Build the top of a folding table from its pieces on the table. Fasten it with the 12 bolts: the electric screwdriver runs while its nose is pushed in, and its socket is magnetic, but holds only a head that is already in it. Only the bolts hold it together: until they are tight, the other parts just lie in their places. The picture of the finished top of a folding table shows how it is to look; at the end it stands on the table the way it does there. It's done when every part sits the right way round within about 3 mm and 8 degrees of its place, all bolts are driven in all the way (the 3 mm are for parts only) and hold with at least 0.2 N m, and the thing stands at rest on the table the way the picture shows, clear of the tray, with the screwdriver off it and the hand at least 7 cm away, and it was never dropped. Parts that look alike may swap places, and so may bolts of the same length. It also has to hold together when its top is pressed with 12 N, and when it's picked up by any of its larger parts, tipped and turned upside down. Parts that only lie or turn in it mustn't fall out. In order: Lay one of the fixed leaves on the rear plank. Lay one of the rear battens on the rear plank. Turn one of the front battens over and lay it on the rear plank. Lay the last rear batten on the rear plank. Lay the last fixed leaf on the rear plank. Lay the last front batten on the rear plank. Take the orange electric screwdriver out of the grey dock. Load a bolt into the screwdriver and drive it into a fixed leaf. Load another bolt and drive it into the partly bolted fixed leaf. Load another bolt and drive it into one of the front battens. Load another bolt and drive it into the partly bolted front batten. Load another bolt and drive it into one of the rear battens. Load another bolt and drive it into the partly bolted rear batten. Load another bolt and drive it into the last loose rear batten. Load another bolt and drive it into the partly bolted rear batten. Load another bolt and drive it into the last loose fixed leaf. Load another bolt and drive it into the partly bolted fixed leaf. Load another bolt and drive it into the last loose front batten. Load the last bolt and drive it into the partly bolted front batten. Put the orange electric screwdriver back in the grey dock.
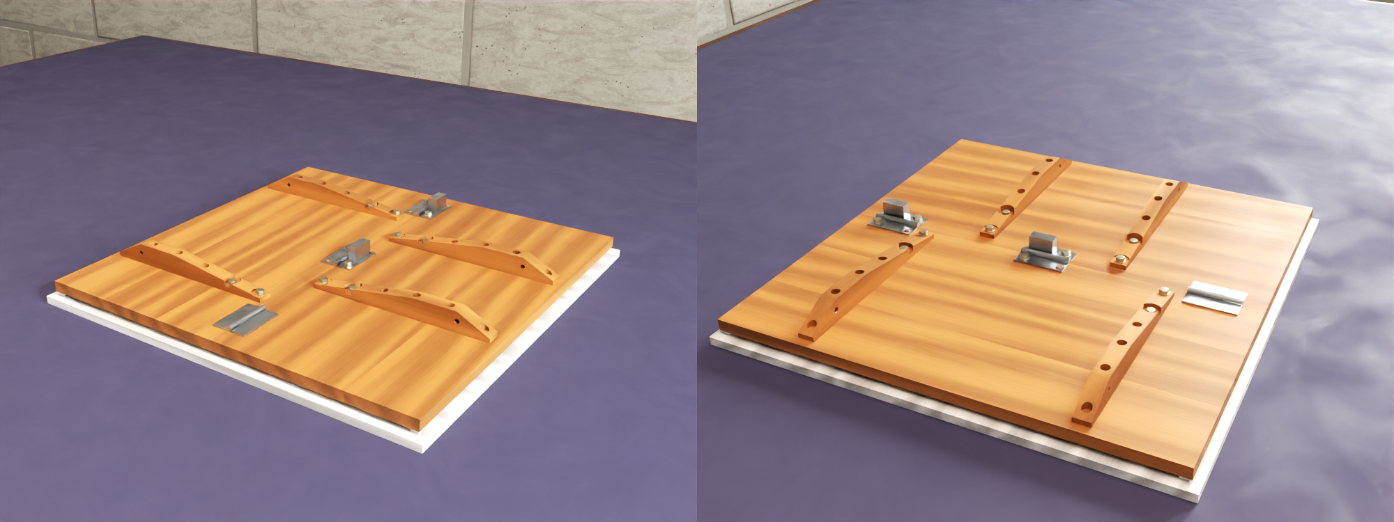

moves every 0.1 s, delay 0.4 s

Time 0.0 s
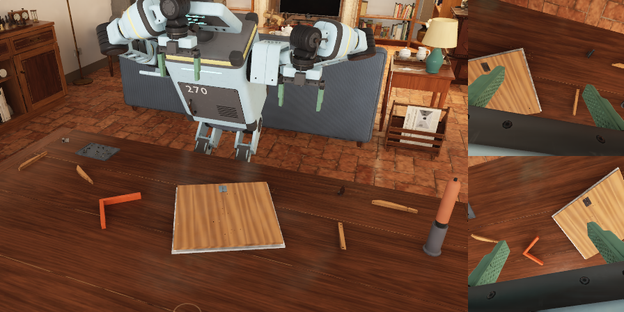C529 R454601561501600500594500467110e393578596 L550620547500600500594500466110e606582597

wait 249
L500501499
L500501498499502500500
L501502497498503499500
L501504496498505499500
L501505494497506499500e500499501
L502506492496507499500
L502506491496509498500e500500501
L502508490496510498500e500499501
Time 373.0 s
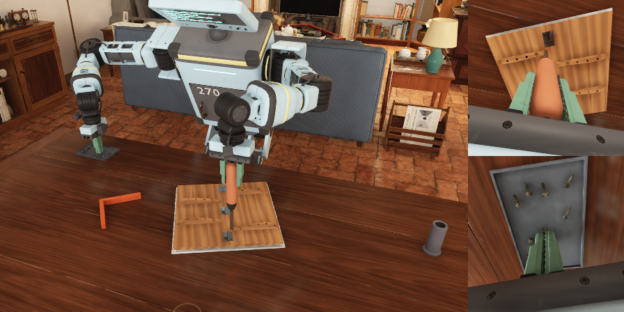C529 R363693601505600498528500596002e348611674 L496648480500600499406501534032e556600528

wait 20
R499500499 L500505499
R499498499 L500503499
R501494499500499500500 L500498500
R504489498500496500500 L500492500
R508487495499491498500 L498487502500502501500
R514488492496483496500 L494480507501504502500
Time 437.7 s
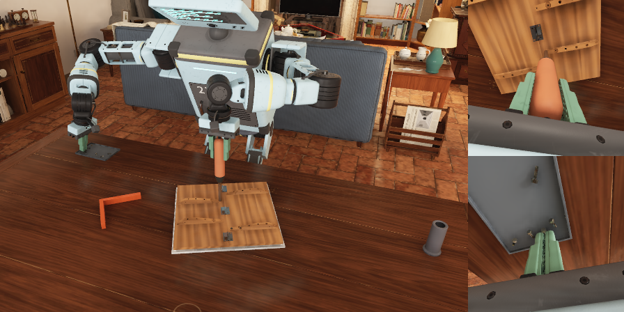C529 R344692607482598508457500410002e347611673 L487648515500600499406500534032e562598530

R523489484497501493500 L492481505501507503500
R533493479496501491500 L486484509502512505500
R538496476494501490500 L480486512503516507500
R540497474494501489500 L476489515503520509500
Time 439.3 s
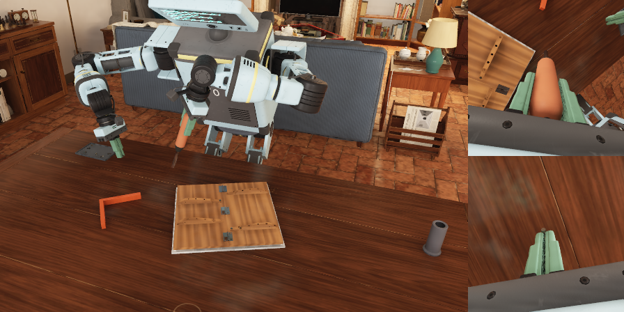C529 R394682573529594484453499412002e346619651 L457633534467592518468470590032e550601528

R532496480496501491500 L491509505500503502500
R524498485497501493500 L495508503
R515499490497500495500 L497505502
R507499495
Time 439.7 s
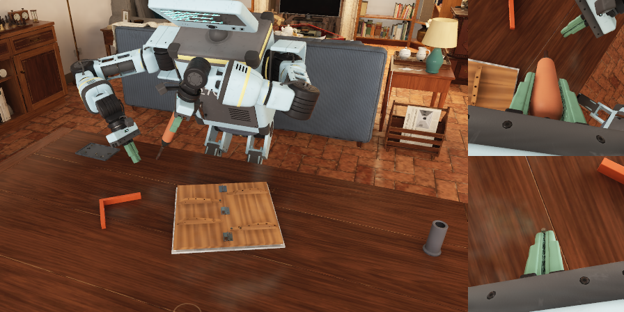C529 R413680561543587475451499413002e348624639 L448634540457587523493471595032e545606528

hold
R500499501
hold
hold
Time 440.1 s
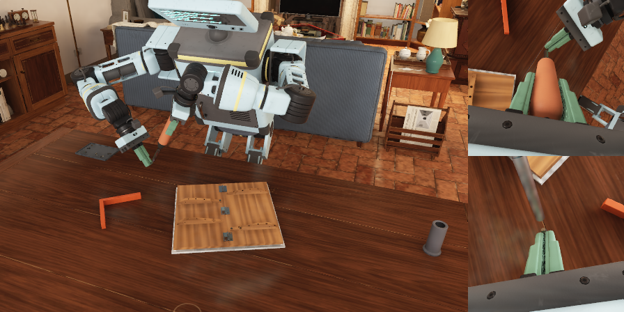C529 R424679554553580470451500413002e351629633 L445638542457587524496471596032e543608528

hold
hold
hold
hold
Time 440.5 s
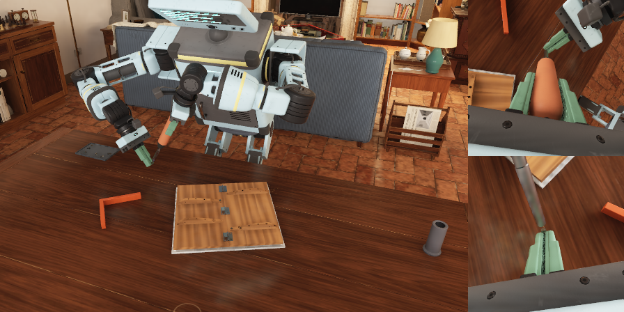C529 R424679554553580470451500413002e350629633 L445638542457587524496471596032e543608528

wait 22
L500500500
L498501501
L497502502
L497503502
L498503502
L499502501
L499501501501497500500
L500500500504491498500
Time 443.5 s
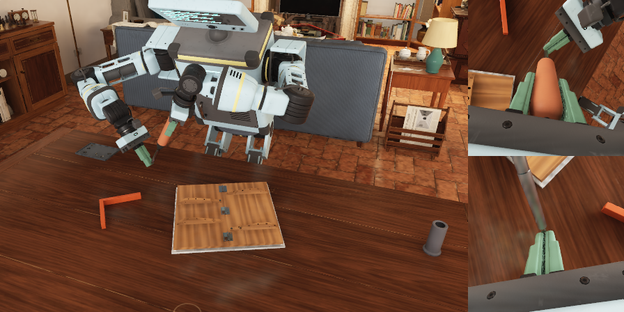C529 R424679554553580470451500413002e350629633 L444639542457587524496471596032e542609528

L500499500507487497500
L500499500508485496500
L499499500508484496500
L499500500508484496500
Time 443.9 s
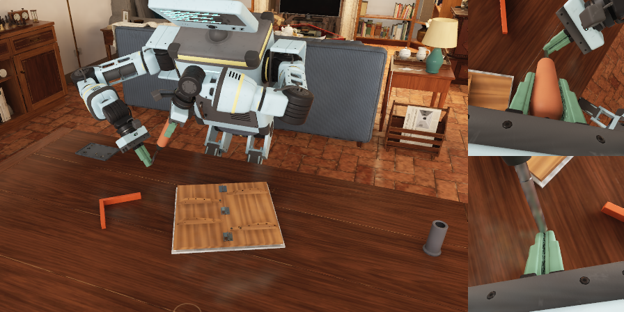C529 R424679554553580470451500413002e350629633 L443640543457587524490469594032e542609528

L500500500508484496500
L500499500508484496500
L500499501508484496500
L499499501508484496500
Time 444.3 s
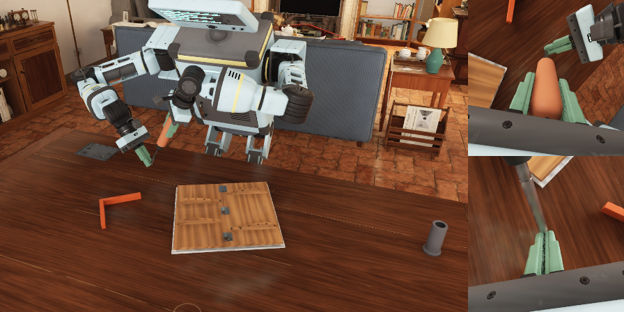C529 R424679554552580470451500413002e350629633 L443640543457587524465459584032e542608528

L500499500508485496500
L500499500508485497500e501494500
L500499500508485496500
R500500500 L500499500508484496500
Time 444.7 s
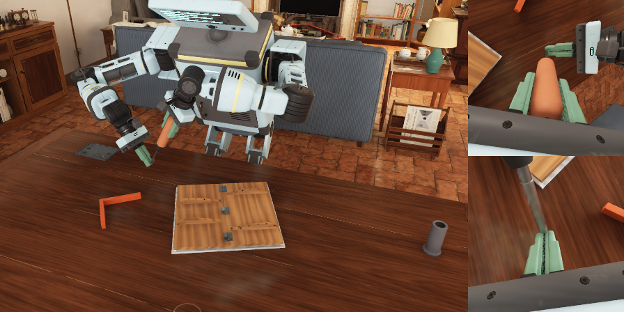C529 R424678554553580470451500413001e350629633 L443640543457587524446454570032e542608528

L500499500508484496500
L500499500508485496500
L500499500506487497500
L500499500503493498500
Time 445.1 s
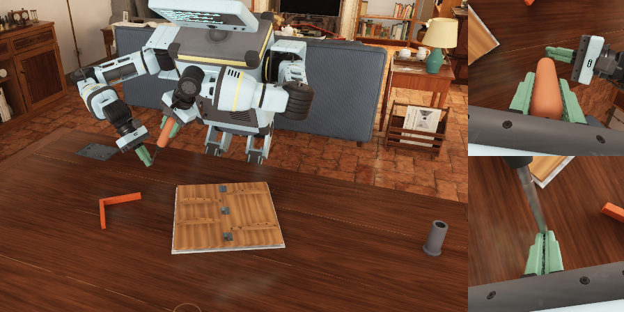C529 R424679554553580470451500413002e350629633 L443640543457587525426451546032e543606528

hold
hold
hold
R500500500
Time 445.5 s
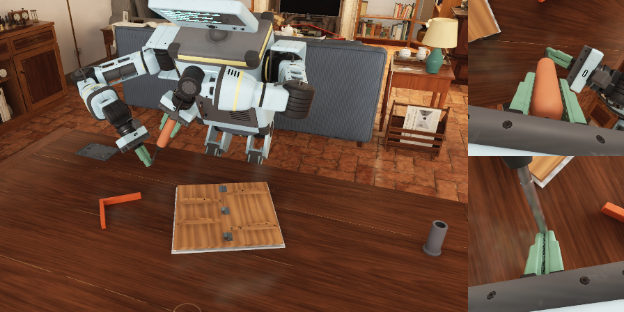C529 R424679554553580470451500413002e350629633 L443640543457587524417452528032e543605528

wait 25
R500501500500500500514
R500501500500500500508
hold
hold
L500498500
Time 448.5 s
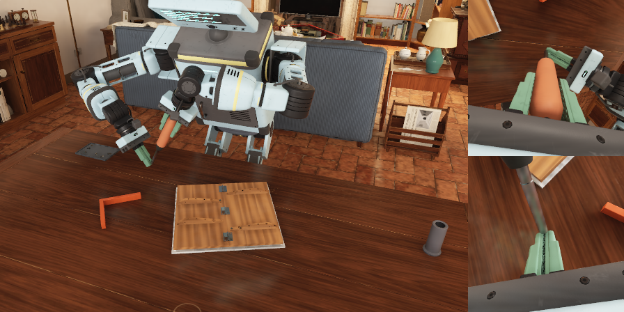C529 R424679554553580470451500413008e351629633 L443640543457587524417452528032e543605528

R499498501 L501496500
R496497502 L503494499
R491497506501500502500 L507492496500500499500
R485497511501499504500 L512491492499500498500
R475498517502499507500 L518491487497500496500
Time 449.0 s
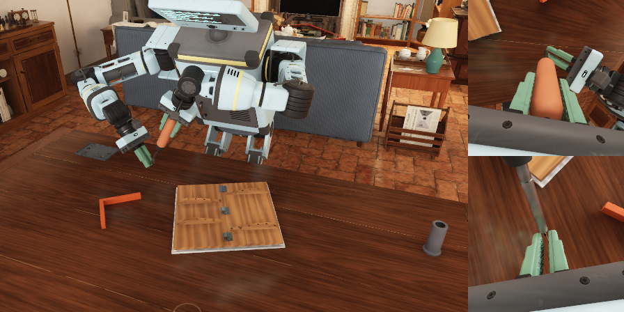C529 R424679554553580470451500413009e350629633 L443640543458587524417452528032e543604528

R467500523503498510500 L522492484496500493500
R463501527504497511500e493483525 L525495482495500491500
R459502529505497512500 L527496480494500491500
R459502530505497513500 L527497480495500491500
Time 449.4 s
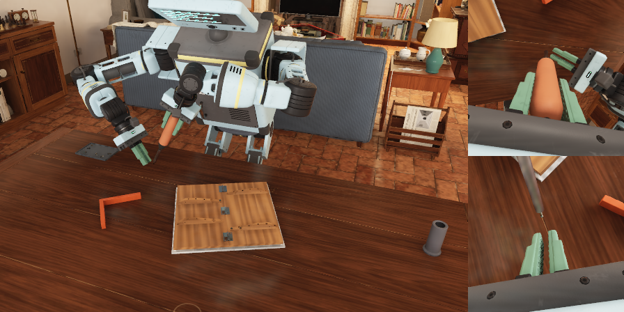C529 R418678557549582471452499413009e348626638 L447637540460589523416454528032e546602528

R459503530505497513500 L527498480495499491500
R459502530505497513500 L526499480494500490500
R459502529505497513500 L526500481494500490500
R458503528505496513500 L526500481495500490500
